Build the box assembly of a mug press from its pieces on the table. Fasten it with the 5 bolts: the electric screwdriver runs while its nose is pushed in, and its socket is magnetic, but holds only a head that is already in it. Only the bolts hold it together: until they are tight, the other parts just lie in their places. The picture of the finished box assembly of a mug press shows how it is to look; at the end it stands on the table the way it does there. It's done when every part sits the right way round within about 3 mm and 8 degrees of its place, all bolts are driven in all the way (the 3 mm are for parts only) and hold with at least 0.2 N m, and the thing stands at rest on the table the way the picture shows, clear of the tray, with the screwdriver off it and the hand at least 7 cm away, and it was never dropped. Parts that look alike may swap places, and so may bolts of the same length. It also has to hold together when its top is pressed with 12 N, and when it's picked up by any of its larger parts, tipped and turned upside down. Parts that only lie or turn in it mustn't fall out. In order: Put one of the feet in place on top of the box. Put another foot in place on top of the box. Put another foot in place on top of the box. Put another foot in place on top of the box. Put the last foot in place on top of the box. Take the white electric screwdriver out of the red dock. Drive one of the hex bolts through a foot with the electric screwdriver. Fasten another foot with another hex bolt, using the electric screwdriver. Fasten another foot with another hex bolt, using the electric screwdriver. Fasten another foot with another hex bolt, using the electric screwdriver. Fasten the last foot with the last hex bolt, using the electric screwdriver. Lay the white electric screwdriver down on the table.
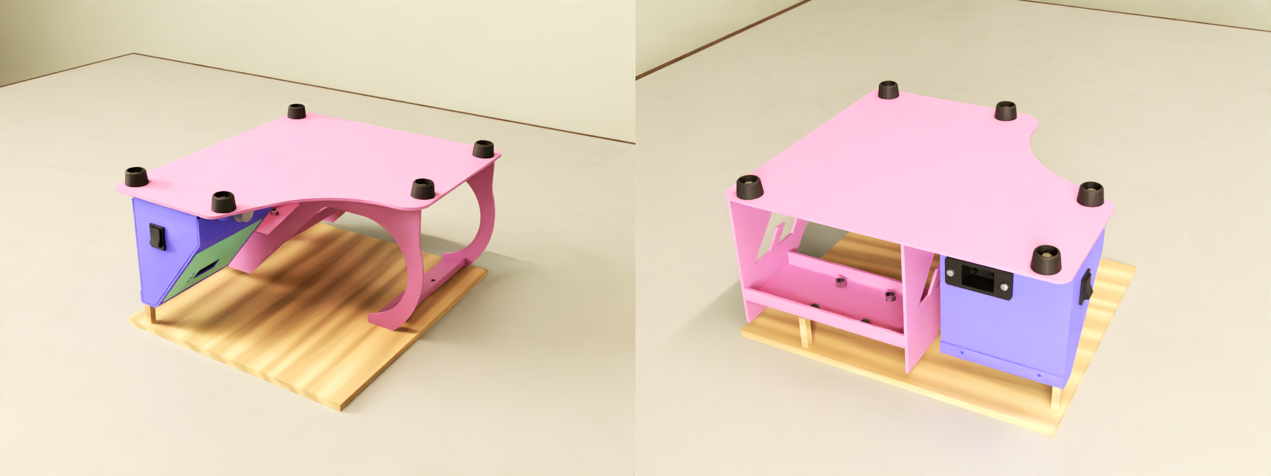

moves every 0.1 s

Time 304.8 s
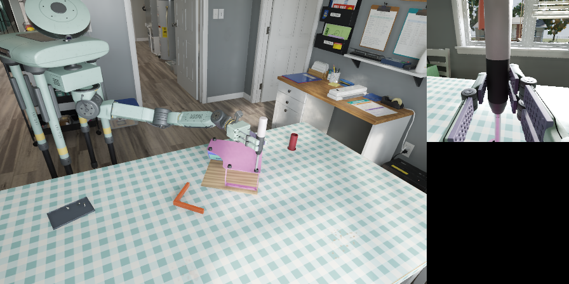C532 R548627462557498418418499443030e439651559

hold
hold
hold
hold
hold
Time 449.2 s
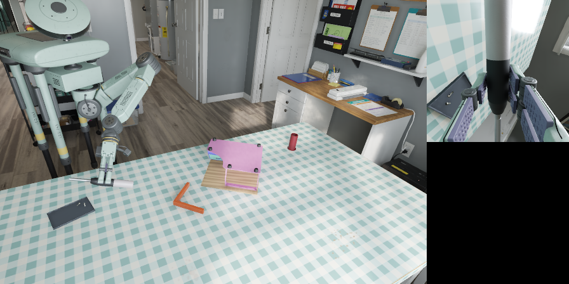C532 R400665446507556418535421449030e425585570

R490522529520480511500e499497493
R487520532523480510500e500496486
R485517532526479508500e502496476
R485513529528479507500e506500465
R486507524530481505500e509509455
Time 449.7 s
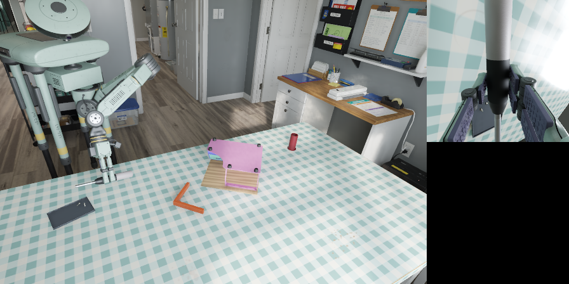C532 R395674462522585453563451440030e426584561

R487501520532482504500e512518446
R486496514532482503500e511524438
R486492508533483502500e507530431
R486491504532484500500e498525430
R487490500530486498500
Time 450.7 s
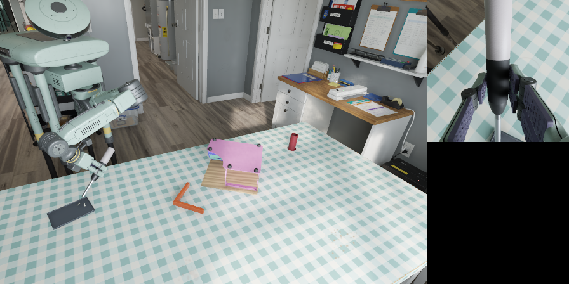C532 R384669468525581552590500457030e420598509

hold
R500499500500500500500
hold
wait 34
R500499499
R501501496501501500500
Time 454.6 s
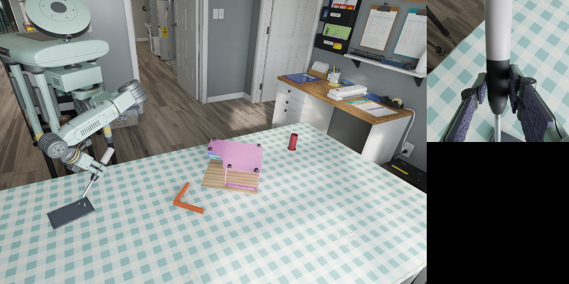C532 R384669468525581552590500457030e420599508

R501503491501503500500
R500505490500503500500
R500505491500503500500
R500505493
R499505496
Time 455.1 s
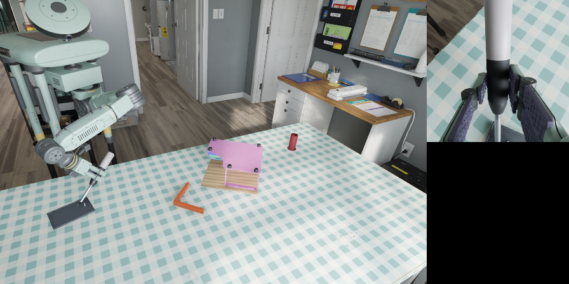C532 R384672463527581552588500453030e418602504

R499504499
hold
hold
R500500500501500499500
hold
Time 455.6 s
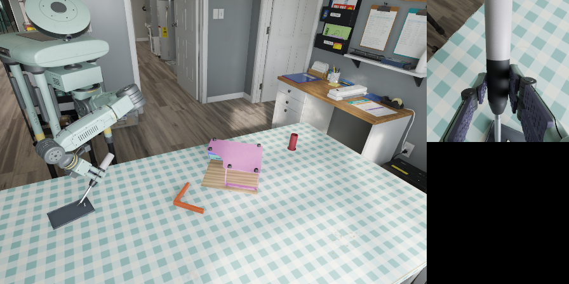C532 R384672463527582551588500453030e418602504

hold
R500498498
R499496496e495497496
R498496493501501500500
R499497490500502500500
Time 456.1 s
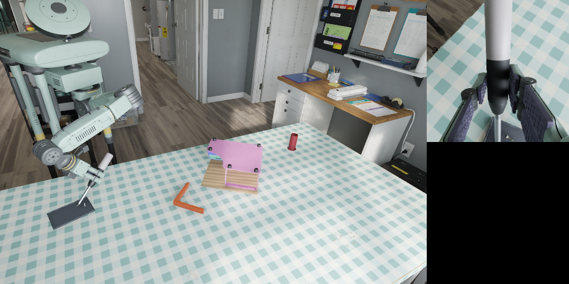C532 R384671461528581551588500452030e417602503

R501498487500503500500
R502499485500504500500
R499499485500503499500
R495500485500502499500
R491500486e490501487
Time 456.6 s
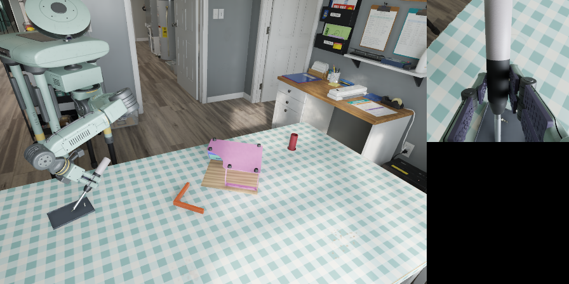C532 R383671454531581550585500448030e413604497

R489499489
R487499490
R487499492
R492499495
R497499498
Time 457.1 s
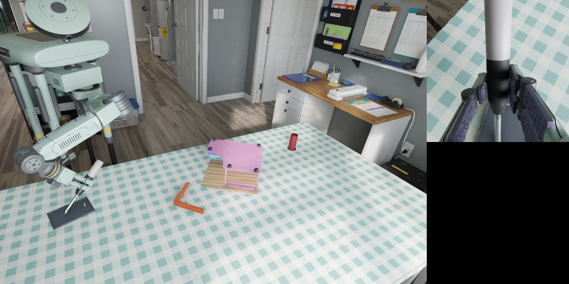C532 R377671449531581550585500448030e409605492

hold
hold
hold
hold
hold
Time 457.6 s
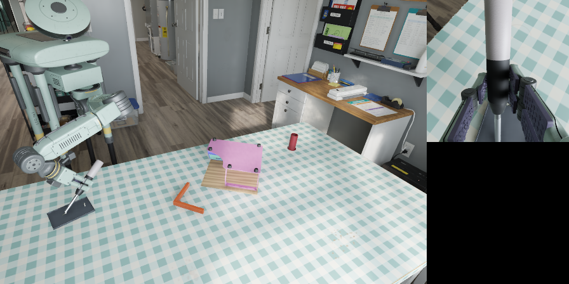C532 R377671449531581550585500448030e409605492

hold
hold
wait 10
R499499500
R495499498499498499500
R489499496499495497500
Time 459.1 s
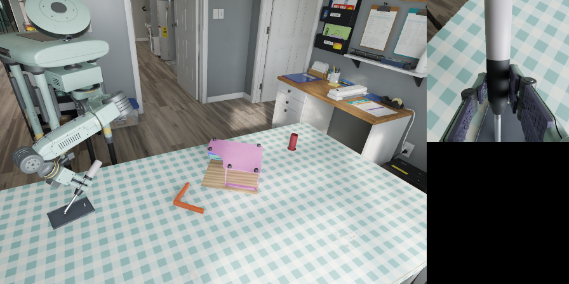C532 R375671449531581550586498450030e408605491

R484499495499493496500
R481499494499492495500e486497488
R478499492498491494500
R477499491498490494500
R477501493498486496500
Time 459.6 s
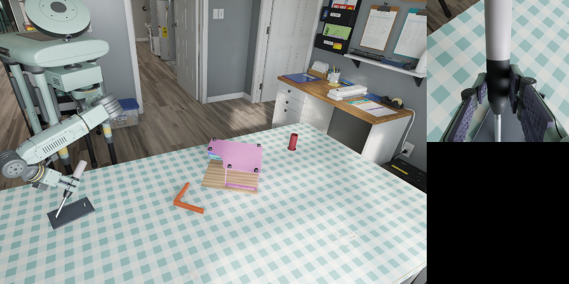C532 R365671446530580552592489463030e400605485

R479501494498482497500
R480500495499478498500e492502494
R479499496500477498500
R482498495500479499500
R485498494501483499500
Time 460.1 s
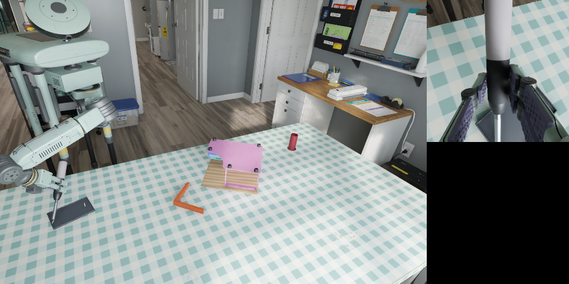C532 R354671443510580559599484504030e396607481

R492499493501489498500
R499500491501495497500
R504499490501499496500
R505499490501501496500
R505499492501503496500e489498494
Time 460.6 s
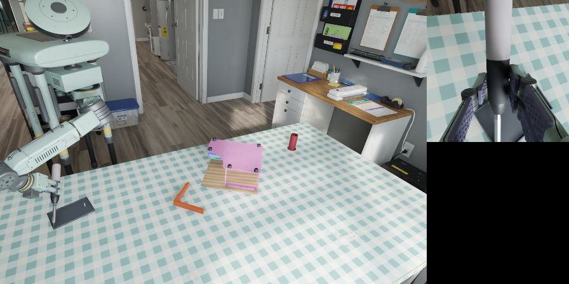C532 R354671438511578561597478510030e392609478

R504501495500504497500
R503504499496503497500
R501507502492502497500
R501506502492501498500
R500505501494500499500
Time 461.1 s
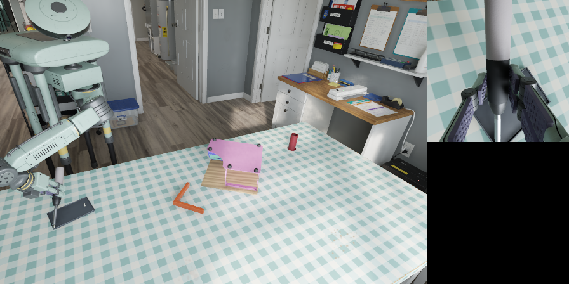C532 R355674438518583553596474508030e392606479

hold
hold
hold
hold
hold
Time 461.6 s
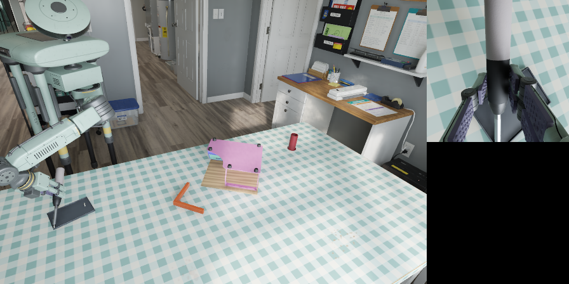C532 R355675439518583552596474509030e393606480

hold
hold
R500500498498497503500
R499501497496492507500
R498501497494487513500
R498501497493483519500e533507523
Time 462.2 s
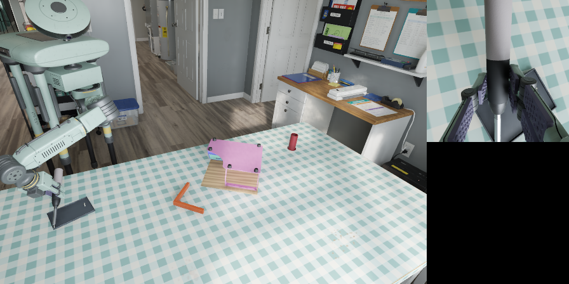C532 R354675438508586551597482516030e399607483

R500500498493482524500
R502500499492484526500
R503500499491485527500e542524539
R503500499491485527500
R503500499492485526500
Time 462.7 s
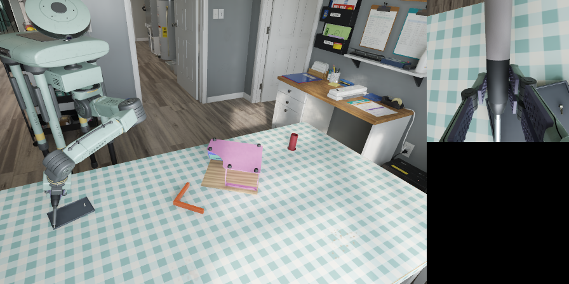C532 R354675438450581530583534544030e422617502

R504500499492485526500
R504501499491485527500e526546544
R503501499491485527500
R502501499491484527500e512570545
R503502499491484527500
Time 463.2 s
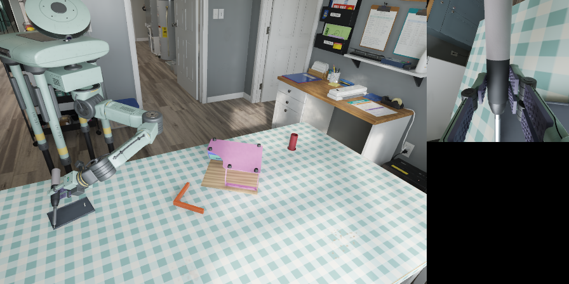C532 R355675439413549502543574552030e435645524

R503502498492486524500
R502501498495489519500
R501500500498494510500e491534516
R501500501500499502500
R500499502503503492500
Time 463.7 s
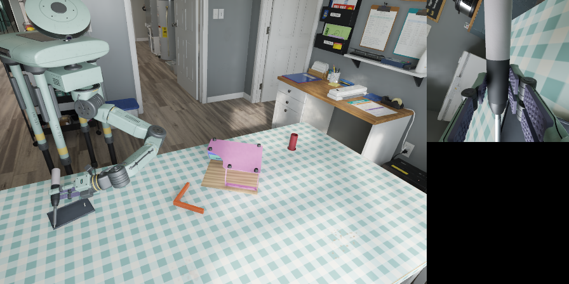C532 R355676439404524486514586549030e432667536

R498499504505506484500
R498499506506509477500
R499498508507513472500
R500497508509516469500
R502497507511518469500
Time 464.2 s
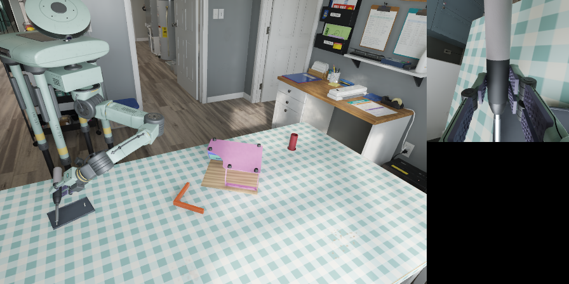C532 R354675443424564508559564550030e434640522

R504495506512518471500
R504493505512518473500e472451453
R503492504511516478500
R502493502509512485500e476471471
R502496501505507492500
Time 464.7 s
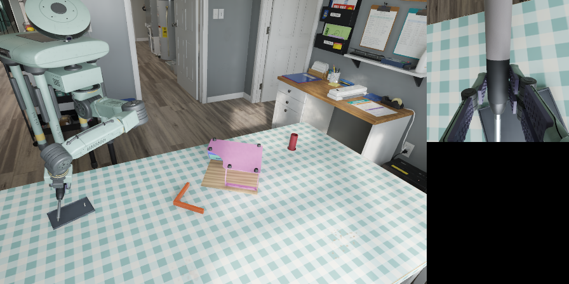C532 R356672445466585539591521535030e420617500

hold
hold
hold
hold
hold
hold
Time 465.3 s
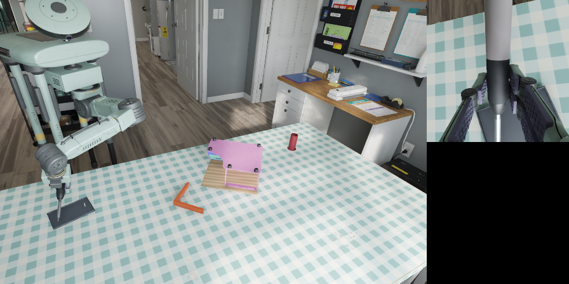C532 R356672445469586541593518532030e419615499

hold
hold
hold
hold
hold
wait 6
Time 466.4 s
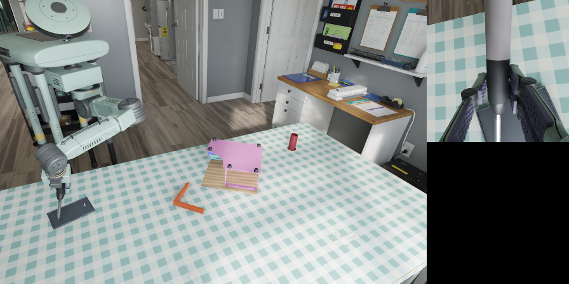C532 R356672445469586541593518533030e419615499

hold
hold
hold
hold
hold
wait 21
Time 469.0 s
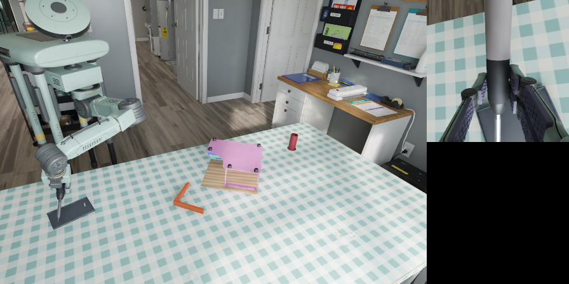C532 R356672445469586541593518533030e419615499

hold
hold
hold
hold
hold
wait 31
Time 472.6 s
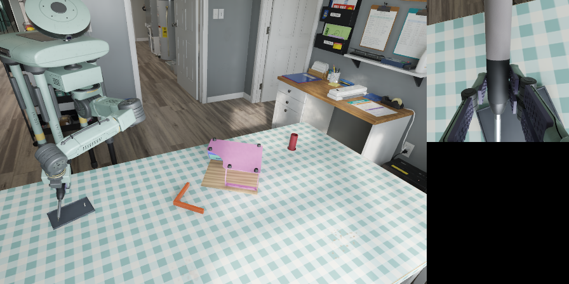C532 R356672445469586541593518533030e419615499

hold
hold
hold
hold
hold
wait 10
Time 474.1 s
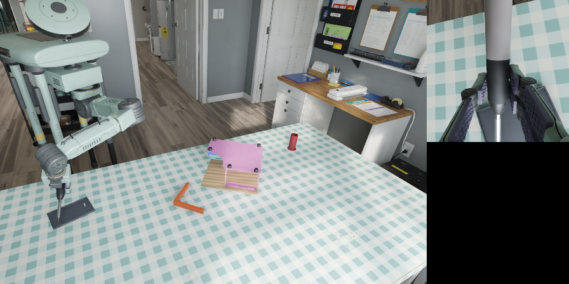C532 R356672445469586541593518533030e419615499

hold
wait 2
R503499501500501499500
R510498504499503498500e502493505
R518497507498505497500
R528496511497508496500
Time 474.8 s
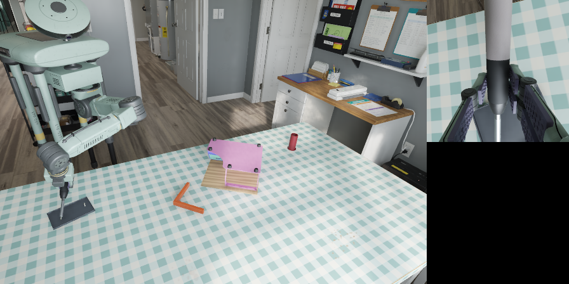C532 R359672446472587541594517529030e420613501

R538494514496512494500
R547490518496515493500e510484525
R554488520496517492500
R558487519497518491500
R557487516498518490500e506484526
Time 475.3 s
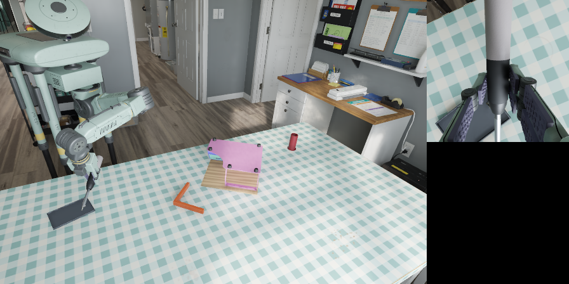C532 R387667455496593537600505500030e427607515

R555485515499518490500
R554482514499518490500
R554482513500518490500e502485523
R555481511502518490500
R554478509503518490500e499485520
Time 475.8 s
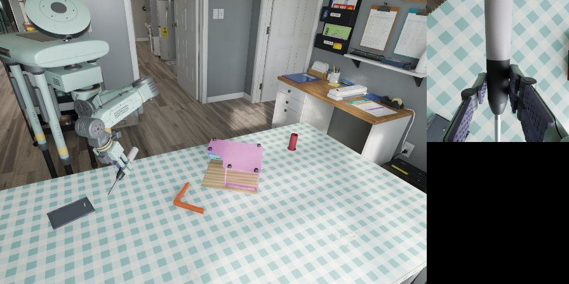C532 R417659461524592532593487466030e429599528

R553476507503517490500
R555474506504518489500e496484517
R553473504505518488500
R551473502506517488500
R550473501507517488500e495486510
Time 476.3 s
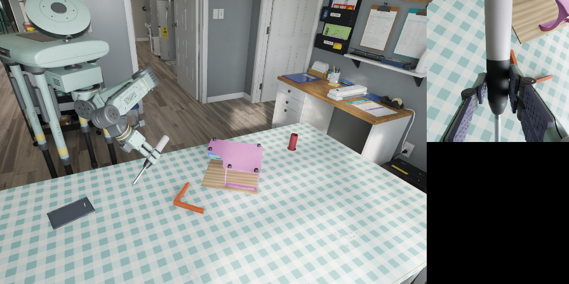C532 R446645463551582526573475437030e428592536

R551472502508517487500e499494511
R550470502509517487500
R549471501510516487500e504504509
R549470500511515486500e506508508
R547473500511514486500e506510508
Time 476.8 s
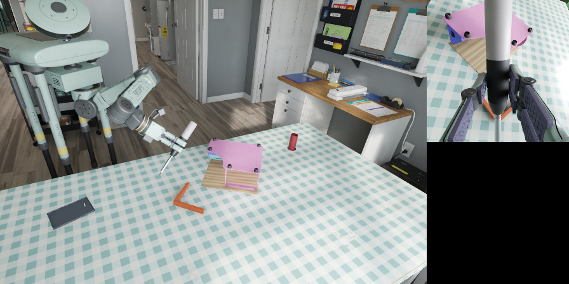C532 R472630463575563520545474414030e429592541

R546476501511513485500e507513509
R543482502510511485500e507512510
R541487503510510484500e507513510
R539490503510509484500e509519511
R538493504510508484500e509520511
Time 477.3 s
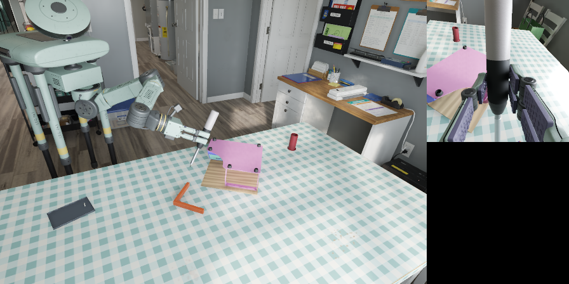C532 R496621463592537513520483404030e433599546

R536495505510507484500
R534496505510506484500e506516510
R533496506509505484500
R531498505508504486500
R524498503507503488500
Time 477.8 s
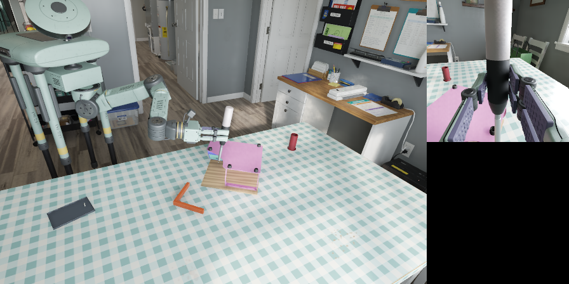C532 R514620466599507508508496400030e436606550

R516498502505503491500
R511499501503502493500
R508500501502501496500
R503500500
hold
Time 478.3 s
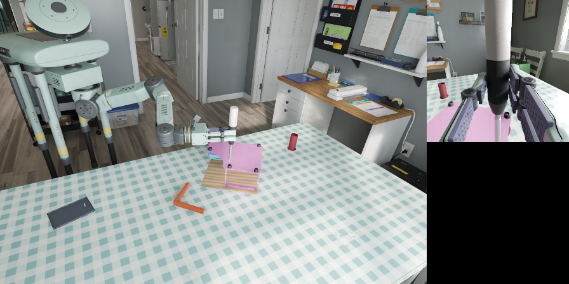C532 R520620467600496505505501400030e436607550

hold
hold
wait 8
R500500500
R501504501499500499500
R502508501
